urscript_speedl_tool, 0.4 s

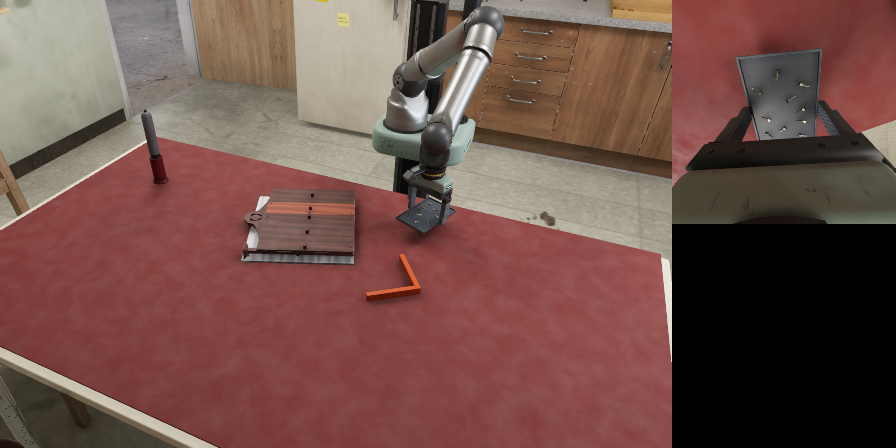R 252 799 1172, 0 100 1, -69 -1 72, 96. Base. Camera 1616, 0 58 81, 100 0 0

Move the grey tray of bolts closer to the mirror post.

speedl(in_tool([0.001, 0.089, 0.031, -0.01, 0.02, -0.49]), a=5)
rq_move(93)
set_base([0.000, 0.000, 0.000])
